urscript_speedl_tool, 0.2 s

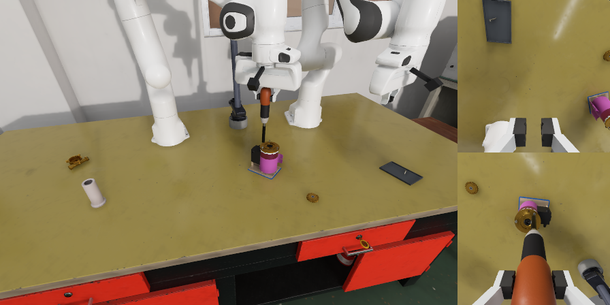R 105 253 678, 0 100 1, -87 0 50, 35. L 485 272 667, 0 100 -1, -84 0 -54, 14. Camera 563, -2 56 83, 100 4 0

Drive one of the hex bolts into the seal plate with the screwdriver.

speedl(in_tool([0.001, 0.000, 0.007, 0.00, 0.00, 0.00]), a=5) # right
rq_move(255) # right
speedl(in_tool([0.000, 0.000, 0.000, 0.00, 0.00, 0.00]), a=5) # left
rq_move(210) # left
